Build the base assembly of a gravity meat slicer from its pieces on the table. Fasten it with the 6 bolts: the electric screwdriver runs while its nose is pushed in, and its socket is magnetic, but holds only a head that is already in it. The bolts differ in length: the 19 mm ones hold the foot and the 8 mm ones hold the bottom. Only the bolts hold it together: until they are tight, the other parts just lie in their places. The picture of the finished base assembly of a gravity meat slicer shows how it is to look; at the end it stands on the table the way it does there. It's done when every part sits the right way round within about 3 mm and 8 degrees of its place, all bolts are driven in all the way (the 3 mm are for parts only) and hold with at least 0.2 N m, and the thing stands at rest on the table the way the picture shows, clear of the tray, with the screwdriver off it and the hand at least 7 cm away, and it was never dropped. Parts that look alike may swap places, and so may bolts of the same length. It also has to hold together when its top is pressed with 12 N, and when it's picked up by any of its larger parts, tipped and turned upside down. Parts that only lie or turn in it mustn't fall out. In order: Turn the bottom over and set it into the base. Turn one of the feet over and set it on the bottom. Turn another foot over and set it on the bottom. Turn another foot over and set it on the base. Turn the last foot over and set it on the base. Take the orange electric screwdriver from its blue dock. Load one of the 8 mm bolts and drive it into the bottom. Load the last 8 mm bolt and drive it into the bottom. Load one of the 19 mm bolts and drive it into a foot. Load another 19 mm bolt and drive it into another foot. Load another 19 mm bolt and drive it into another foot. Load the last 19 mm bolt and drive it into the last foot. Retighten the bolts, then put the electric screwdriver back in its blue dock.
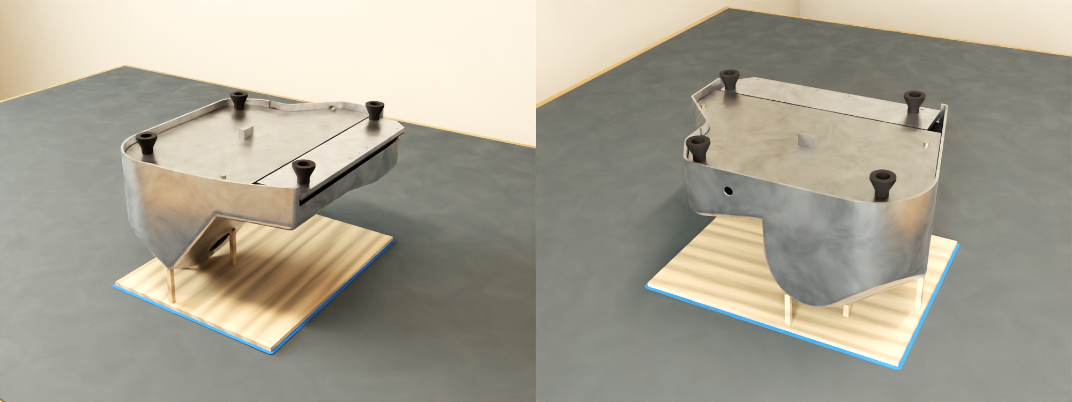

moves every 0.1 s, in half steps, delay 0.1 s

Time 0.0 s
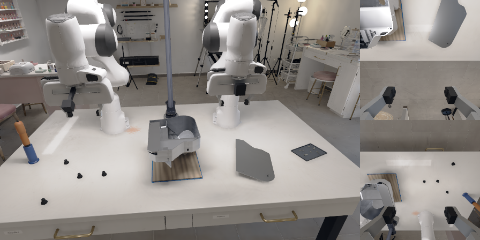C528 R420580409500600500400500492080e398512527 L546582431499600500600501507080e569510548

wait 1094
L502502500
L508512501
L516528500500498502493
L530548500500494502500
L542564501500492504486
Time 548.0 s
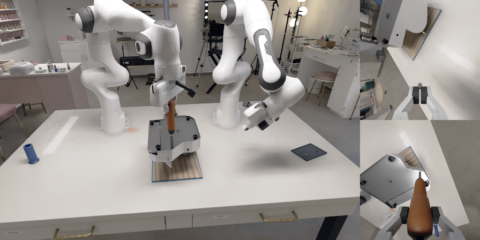C528 R488586435502600499457500410034e409514524 L564624461423564495548563561002e575510548

L408464475538470528500
L410464475540472527500
L410462475542474527500
L408460475542474527500
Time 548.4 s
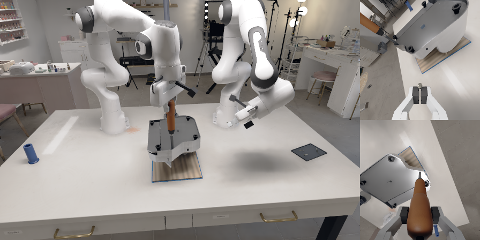C528 R488586435502600499457500410034e409514524 L544616456414550494521547586002e573510546

L409460477544476527500
L411462477544478527500
L417464478541482525500
L423470481537486522500
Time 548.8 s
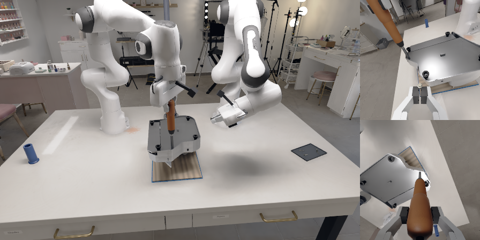C528 R488586435502600499457500410034e409514524 L525608451407535493500518598002e571510544

L438476483530488518500
L456484487522492513500
L477490491511496509500
L491494495504498503500
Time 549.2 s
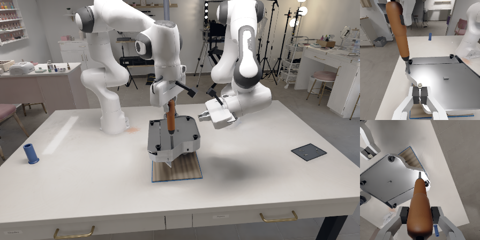C528 R488586435502600499457500410034e409514524 L515604448404527493493501600002e571511542

L498500500
hold
hold
hold
hold
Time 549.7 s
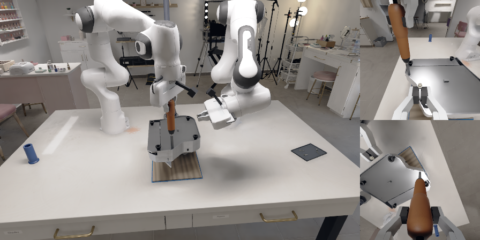C528 R488586435502600499457500410034e409514524 L515604448404526493493500600002e571511542

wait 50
R500504502
R500492502
R500482502
R498472500
R500460500
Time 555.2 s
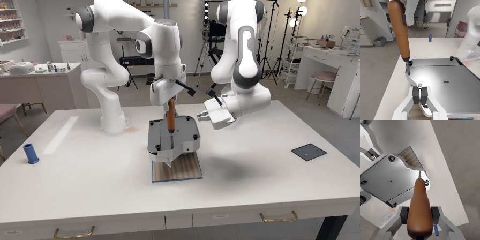C528 R488584435501600499457500410034e409514525 L515604448404526493493500600002e571511542

R500460500
R502462500
R502460500
R500452500500498500500
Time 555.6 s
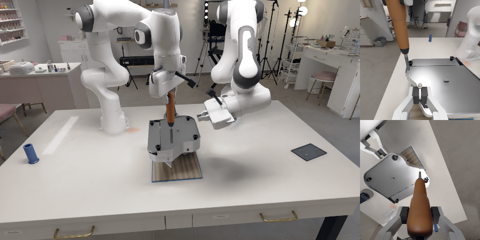C528 R488576435501600499457500410034e409513526 L515604448404526493493500600002e571511542

R500436502
R502426502500492500500
R505424505500482500500
R505436507500474502500
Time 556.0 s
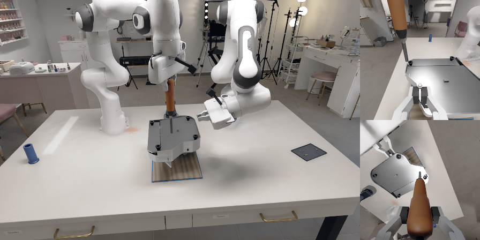C528 R488562436501600499461500408034e409513526 L515604448404526493493500600002e571511542

R505456509500468502500
R505478509500466500500
R505488511500464500500
R505488511500464500500
